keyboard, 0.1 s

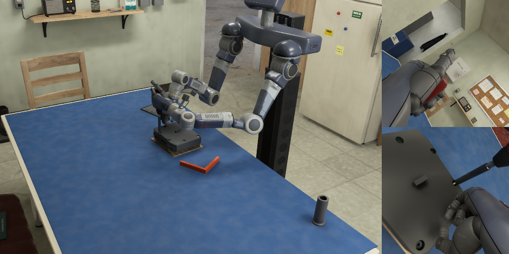R -85 903 1802, 3 98 17, -58 16 -80, 4, tips 18 33 106, 18 61 108, 7 43 74, -10 40 66, -21 39 60. L -134 696 1768, -14 -26 96, 96 19 20, 0, tips 68 -94 79, 22 -47 90, 5 -36 80, -11 -31 67, -28 -39 73. Base. Camera 1728, 1 45 89, 100 -2 0

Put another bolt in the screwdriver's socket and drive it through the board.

L> f2
